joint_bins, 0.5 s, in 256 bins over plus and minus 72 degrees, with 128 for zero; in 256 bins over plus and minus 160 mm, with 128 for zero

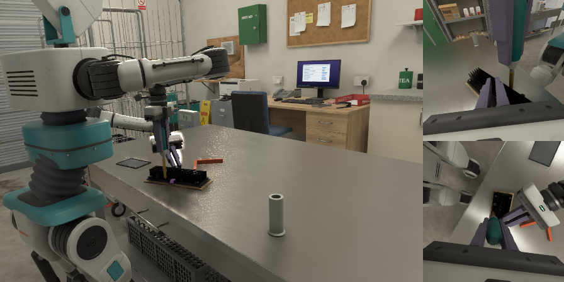R joints 95 33 -101 120 -90 81 -14, 358 -97 150, 0 0 -100, 98 18 0, 30. L joints 56 10 -78 58 -56 69 -95, 397 -122 67, -45 -77 -46, -86 51 0, 12. Torso joints 371. Base. Camera -490 -983 472, 77 59 -25, 59 -80 -6

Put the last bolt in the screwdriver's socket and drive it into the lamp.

126 128 127 128 126 127 128 0 128 128 128 128 128 128 128 23 128 128 128 128
